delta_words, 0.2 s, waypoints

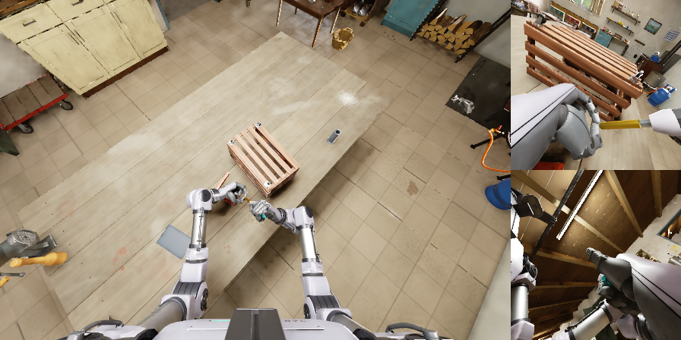R -21 618 47, -83 -29 -47, -18 -66 73, 0, tips 68 94 80, 21 32 67, 5 29 60, -10 27 57, -27 39 70. L -45 789 167, 76 54 -35, -30 -18 -94, 0, tips 15 -40 108, 21 -51 110, 5 -44 68, -11 -41 60, -27 -38 55. Base. Head 0 69. Camera 869, 0 93 36, 100 0 0

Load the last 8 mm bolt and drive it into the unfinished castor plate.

R left 2 up 4 away 4 tipnear 2 cw 4 tipleft 2 open 1t496501500i500502497m500504498r500502496l500501497 L right 1 tipaway 2 ccw 4 tipright 3t502498499i500502498m500500501r500500500l500500500
